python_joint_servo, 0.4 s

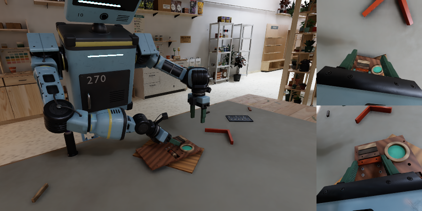R joints 76 5 -95 80 -113 26 -13, 408 199 36, 5 79 -61, 100 -7 0, 66. L joints 52 55 -35 113 64 -103 125, 426 343 122, 0 0 -100, 100 -8 0, 67. Torso joints 457. Base. Camera 1024 -274 472, -80 51 -31, 55 84 -3
right.servo_j([1.332, 0.092, -1.659, 1.404, -1.965, 0.451, -0.223])
right.gripper.move(0.066)
left.servo_j([0.912, 0.961, -0.603, 1.971, 1.114, -1.796, 2.183])
left.gripper.move(0.067)
torso.move(0.457)
base.move(0.000, 0.000, 0.000)

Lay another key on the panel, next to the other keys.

right.servo_j([1.333, 0.092, -1.659, 1.405, -1.966, 0.452, -0.223])
right.gripper.move(0.081)
